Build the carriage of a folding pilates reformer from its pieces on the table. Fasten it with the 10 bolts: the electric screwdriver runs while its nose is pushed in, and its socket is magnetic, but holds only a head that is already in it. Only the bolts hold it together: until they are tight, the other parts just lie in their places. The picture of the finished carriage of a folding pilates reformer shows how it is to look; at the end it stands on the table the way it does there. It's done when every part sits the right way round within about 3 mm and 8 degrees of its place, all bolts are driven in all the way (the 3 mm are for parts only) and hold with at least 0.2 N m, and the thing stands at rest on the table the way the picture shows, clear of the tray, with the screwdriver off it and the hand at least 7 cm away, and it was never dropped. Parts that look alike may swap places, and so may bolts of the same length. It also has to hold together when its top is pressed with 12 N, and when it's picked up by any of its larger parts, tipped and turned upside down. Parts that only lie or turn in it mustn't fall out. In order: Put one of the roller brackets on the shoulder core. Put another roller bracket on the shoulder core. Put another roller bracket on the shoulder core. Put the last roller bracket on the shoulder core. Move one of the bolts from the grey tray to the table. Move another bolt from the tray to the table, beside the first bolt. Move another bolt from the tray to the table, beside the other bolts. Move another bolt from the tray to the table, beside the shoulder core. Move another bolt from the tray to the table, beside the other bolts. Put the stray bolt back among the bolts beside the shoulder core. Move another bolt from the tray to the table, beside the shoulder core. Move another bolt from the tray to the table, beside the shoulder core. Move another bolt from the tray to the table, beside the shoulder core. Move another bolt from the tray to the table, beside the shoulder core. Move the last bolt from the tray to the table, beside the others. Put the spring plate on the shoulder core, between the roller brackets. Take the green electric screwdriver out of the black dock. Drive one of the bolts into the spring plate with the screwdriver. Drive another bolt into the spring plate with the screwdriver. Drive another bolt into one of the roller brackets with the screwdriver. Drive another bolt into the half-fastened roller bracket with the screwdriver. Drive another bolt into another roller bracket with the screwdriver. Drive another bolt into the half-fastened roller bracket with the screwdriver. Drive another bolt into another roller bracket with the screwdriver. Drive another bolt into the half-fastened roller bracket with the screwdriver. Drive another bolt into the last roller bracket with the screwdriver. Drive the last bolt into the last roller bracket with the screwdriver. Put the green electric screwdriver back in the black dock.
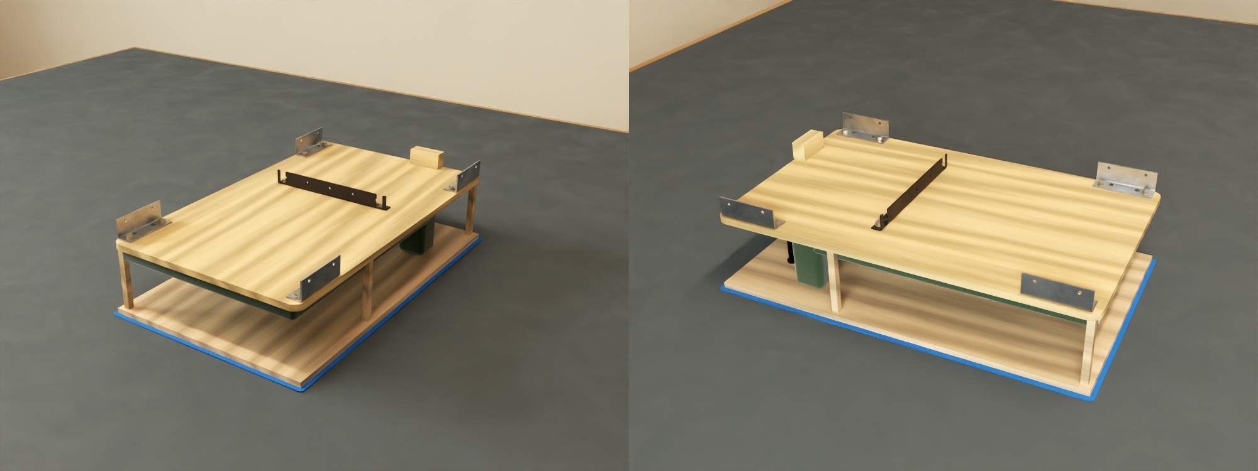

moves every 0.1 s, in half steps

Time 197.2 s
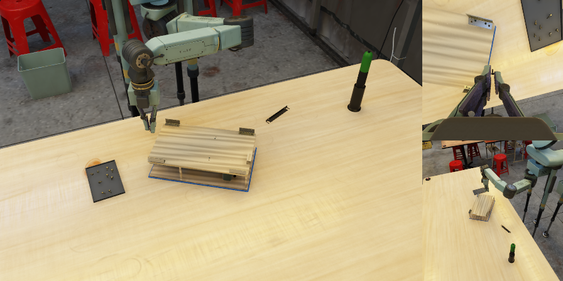C543 R446704495500600499400500502006e516656550

R571500594502512502500
R565510586502512502500
R557522572502512500500
R544546555504512499500
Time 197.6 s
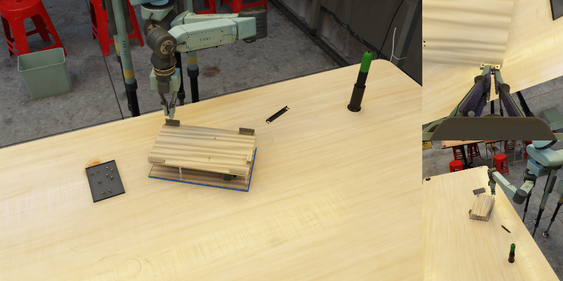C543 R459706512500600499401500511006e528661569

R531568541502512500500e525538551
R518580525502512500500
R510580510500510500500
R504564501500506500500
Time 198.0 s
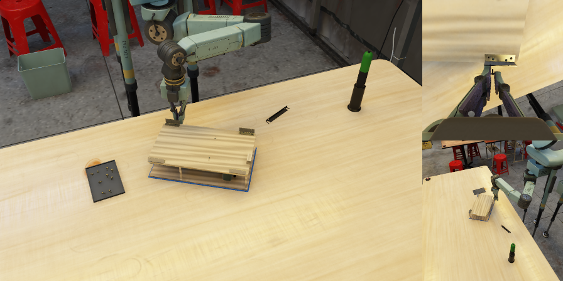C543 R464721518500600500402500519006e532670576

R500546500500504500500
R500522500
hold
hold
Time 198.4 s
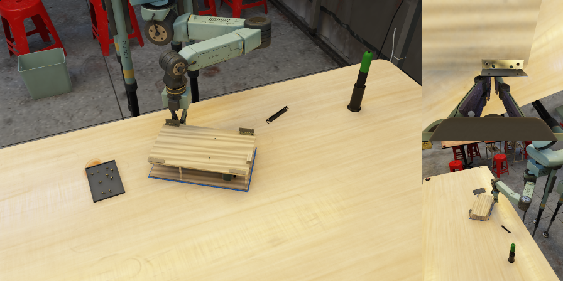C543 R464727518500600500402500520006e532673577

hold
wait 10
R498504500
R498508500
R498514498
